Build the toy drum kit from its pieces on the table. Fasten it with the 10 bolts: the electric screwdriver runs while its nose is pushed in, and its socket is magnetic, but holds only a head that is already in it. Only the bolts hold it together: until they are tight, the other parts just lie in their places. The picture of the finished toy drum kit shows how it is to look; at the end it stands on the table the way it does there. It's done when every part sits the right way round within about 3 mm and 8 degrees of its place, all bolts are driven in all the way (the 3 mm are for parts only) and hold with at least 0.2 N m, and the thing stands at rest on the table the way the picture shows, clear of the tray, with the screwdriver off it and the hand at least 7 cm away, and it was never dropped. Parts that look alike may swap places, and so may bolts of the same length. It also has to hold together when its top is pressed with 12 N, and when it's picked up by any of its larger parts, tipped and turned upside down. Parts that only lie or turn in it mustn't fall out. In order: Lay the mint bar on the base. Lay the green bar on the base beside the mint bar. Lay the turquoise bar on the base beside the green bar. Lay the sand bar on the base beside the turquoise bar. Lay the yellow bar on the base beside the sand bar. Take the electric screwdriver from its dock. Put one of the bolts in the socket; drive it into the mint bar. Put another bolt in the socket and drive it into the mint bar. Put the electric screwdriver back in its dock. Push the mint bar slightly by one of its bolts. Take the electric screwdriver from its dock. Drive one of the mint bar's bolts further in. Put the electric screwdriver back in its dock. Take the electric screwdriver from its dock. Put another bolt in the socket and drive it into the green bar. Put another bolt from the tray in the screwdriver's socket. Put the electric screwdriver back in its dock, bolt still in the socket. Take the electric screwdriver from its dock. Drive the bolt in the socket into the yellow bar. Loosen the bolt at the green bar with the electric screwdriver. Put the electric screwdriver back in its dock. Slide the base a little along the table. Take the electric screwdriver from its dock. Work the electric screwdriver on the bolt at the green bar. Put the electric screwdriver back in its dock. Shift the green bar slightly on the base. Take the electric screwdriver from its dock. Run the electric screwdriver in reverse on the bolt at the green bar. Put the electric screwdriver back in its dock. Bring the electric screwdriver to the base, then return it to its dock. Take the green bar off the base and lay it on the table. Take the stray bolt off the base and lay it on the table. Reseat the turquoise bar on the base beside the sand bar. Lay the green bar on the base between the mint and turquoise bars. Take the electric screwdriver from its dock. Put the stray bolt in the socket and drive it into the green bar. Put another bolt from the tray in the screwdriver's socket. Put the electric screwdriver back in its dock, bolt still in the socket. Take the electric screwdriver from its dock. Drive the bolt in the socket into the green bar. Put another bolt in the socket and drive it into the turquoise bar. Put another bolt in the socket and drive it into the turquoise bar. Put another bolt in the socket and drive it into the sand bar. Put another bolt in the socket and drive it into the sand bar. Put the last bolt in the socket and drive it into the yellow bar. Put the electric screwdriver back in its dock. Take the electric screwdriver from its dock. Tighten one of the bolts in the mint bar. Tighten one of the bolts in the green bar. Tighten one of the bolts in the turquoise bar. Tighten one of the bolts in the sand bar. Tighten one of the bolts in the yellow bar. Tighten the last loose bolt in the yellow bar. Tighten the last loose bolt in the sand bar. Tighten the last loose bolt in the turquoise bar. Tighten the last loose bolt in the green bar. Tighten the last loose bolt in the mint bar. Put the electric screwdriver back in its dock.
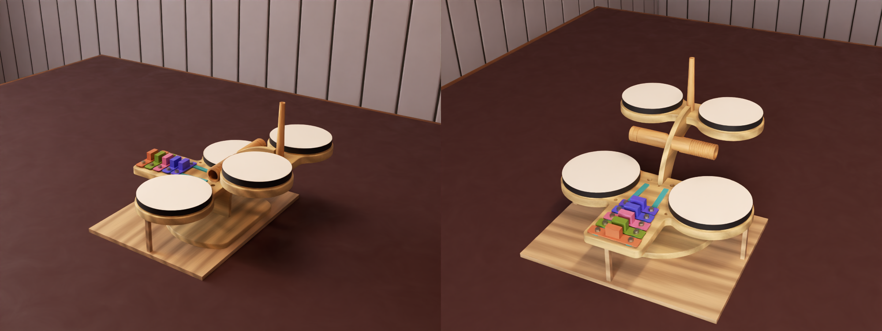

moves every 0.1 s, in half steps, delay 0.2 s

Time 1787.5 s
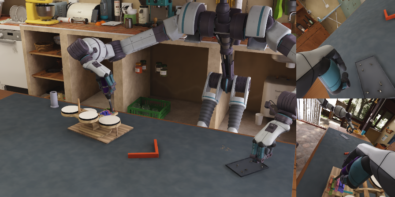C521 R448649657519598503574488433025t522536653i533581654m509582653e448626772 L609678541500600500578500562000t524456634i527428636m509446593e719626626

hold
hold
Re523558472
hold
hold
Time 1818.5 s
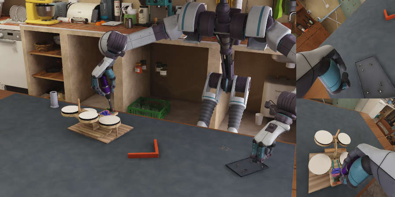C521 R448648655522597507406524475025t523536653i533581654m510582653e445620767 L609678541500600500578500562000t524456634i527428636m509446593e719626626

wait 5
Rt501526491
hold
hold
R500500500
hold
R503500501
R503502501t502526491
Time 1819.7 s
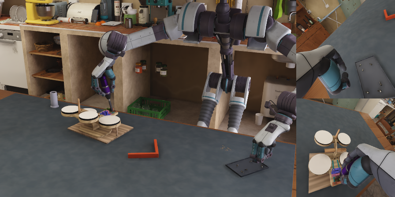C521 R448648655522597507406524475025t522536653i533581654m510582653e445620767 L609678541500600500578500562000t524456634i527428636m509446593e719626626

hold
R503502501499492498500
R503502501494480499500
R504500502493470500500
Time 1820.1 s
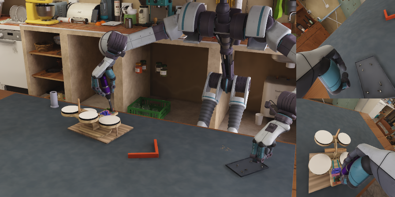C521 R448648655522597507406523475025t522536653i533581654m510582653e445620768 L609678541500600500578500563000t524456634i527428636m509446593e719626626

R505498504493466500500
R504500502493466500500
R502500503492466498500
R502500503492466498500
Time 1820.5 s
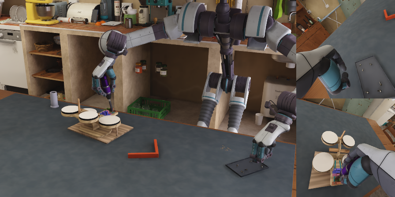C521 R449648655520598508415521452025t523536653i533581654m510582653e444616775 L609678541500600500578500562000t524456634i527428636m509446593e719626626

R500498504492466498500
R502498503492466498500
R501500502492466498500
R503500501491466501500
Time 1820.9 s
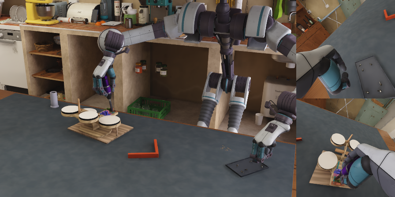C521 R449648655519598508428519433025t523536653i533581654m510582653e444612783 L609678541500600500578500562000t524456634i527428636m509446593e719626626

R504498502491466501500
R505498504492466498500
R501500506492466498500
R500500504492466498500
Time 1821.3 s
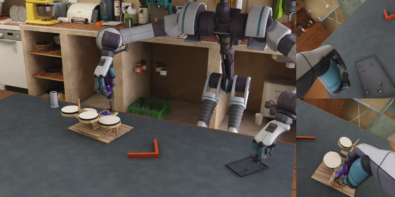C521 R450648656517598507447515417025t523536653i533581654m510582653e444608788 L609678541500600500578500562000t524456634i527428636m509446593e719626626

R499500506492466498500
R500500504492468498500
R499500503493468500500
R499500503493466500500
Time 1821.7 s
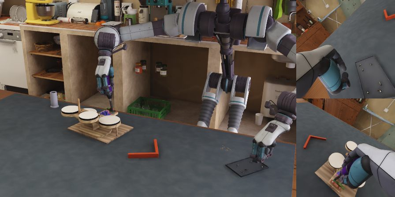C521 R450648657516599505469510405025t523536653i533581654m510582653e445605793 L609678541500600500578500562000t524456634i527428636m509446593e719626626

R499500503493466500500
R500500504493466500500
R500500504492466498500
R500500504492466498500
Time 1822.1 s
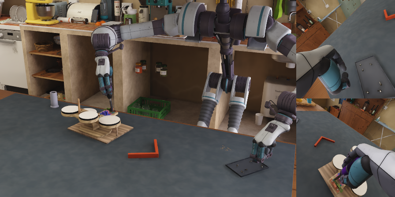C521 R450648657514599504496504400025t523536653i533581654m510582653e445604794 L609678541500600500578500562000t524456634i527428636m509446593e719626626

R499500503493466500500
R499500503493466500500
R499500503494466499500
R499502503494466499500
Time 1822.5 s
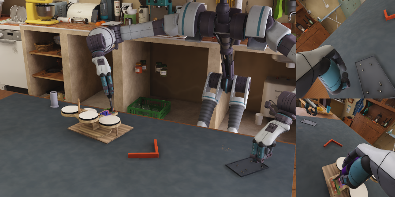C521 R450648658514599502518499402025t523536653i533581654m510582653e445607793 L609678541500600500578500563000t524456634i527428636m509446593e719626626

R499502503493468500500
R499500503493468500500i498489497
R499500503494466499500
R498500504494466499500
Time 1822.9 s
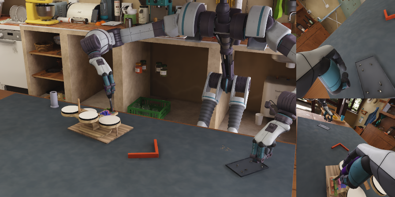C521 R449648659514599499544493411025t523536653i533580654m510582653e445612790 L609678541500600500578500562000t524456634i527428636m509446593e719626626

R498500501493466500500
R498500504494466501500
R498500504496466500500
R498500501496474500500
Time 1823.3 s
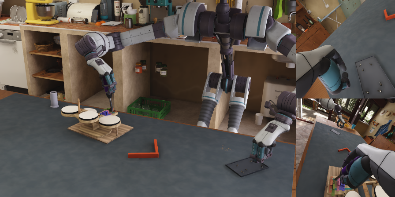C521 R449648659515599497563489423025t523536653i533581654m510582653e446617784 L609678541500600500578500562000t524456634i527428636m509446593e719626626

hold
R500498500500496500500
hold
hold
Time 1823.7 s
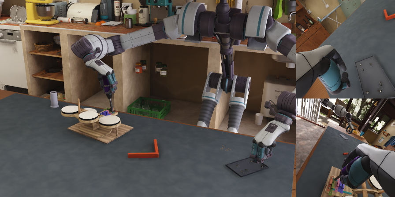C521 R449649659515599497574487434025t523536653i533581654m510582653e446620781 L609678540500600500578500562000t524456634i527428636m509446593e719626626

hold
hold
Re528586466
hold
hold
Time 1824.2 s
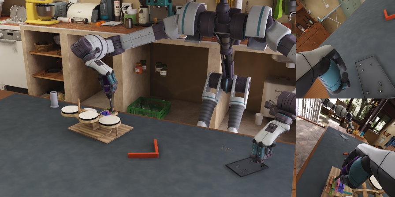C521 R449648659515599496574487434025t523536653i533581654m510582653e448625778 L609678541500600500578500562000t524456634i527428636m509446593e719626626

hold
Rt502527491
hold
hold
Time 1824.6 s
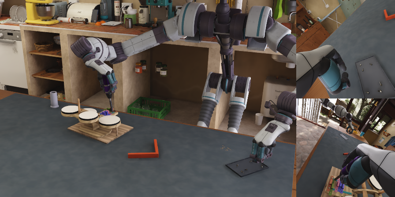C521 R449648659515599497574487434025t523536653i533581654m510582653e450631776 L609678541500600500578500562000t524456634i527428636m509446593e719626626

hold
hold
hold
hold
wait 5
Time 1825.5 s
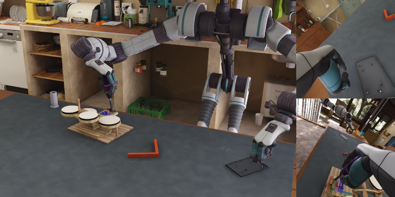C521 R449648659515599497574487434025t523536653i533581654m510582653e450631776 L609678541500600500578500562000t524456634i527428636m509446593e719626626

hold
hold
hold
hold
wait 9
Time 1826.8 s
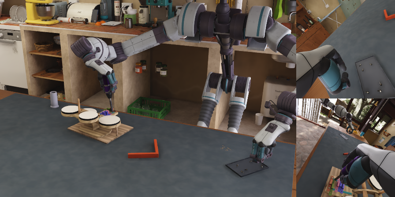C521 R449648659515599497574487434025t523536653i533581654m510582653e450631776 L609678541500600500578500562000t524456634i527428636m509446593e719626626

hold
hold
hold
hold
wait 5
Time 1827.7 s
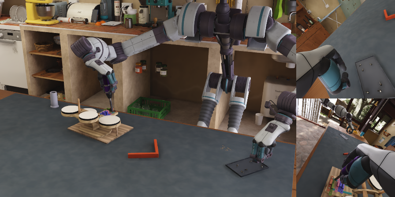C521 R449648659515599497574487434025t523536653i533581654m510582653e450631776 L609678541500600500578500562000t524456634i527428636m509446593e719626626

hold
hold
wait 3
R499498498502502499500
R499498498503506501500
